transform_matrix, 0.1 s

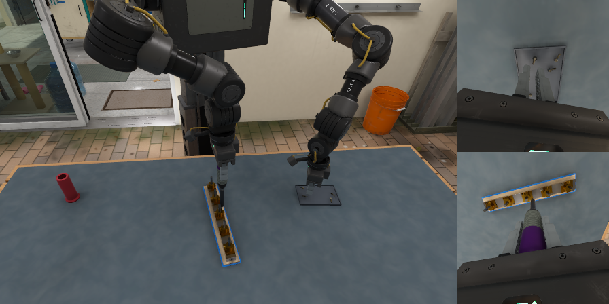R 447 -117 208, 0 0 -100, -99 13 0, 31. L 486 200 47, 0 0 -100, -79 61 0, 12. Camera 1005 -327 777, -71 29 -64, 37 93 1
right matrix: -0.131 -0.991 -0.005 0.447 -0.991 0.131 -0.004 -0.117 0.004 0.004 -1.000 0.208; gripper: 0.031
left matrix: -0.610 -0.792 -0.004 0.486 -0.792 0.610 0.000 0.200 0.003 0.004 -1.000 0.047; gripper: 0.012

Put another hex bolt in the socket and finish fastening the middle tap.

right matrix: -0.131 -0.991 -0.005 0.448 -0.991 0.131 -0.004 -0.119 0.004 0.004 -1.000 0.202; gripper: 0.000
left matrix: -0.610 -0.792 -0.004 0.485 -0.792 0.610 0.000 0.200 0.002 0.003 -1.000 0.036
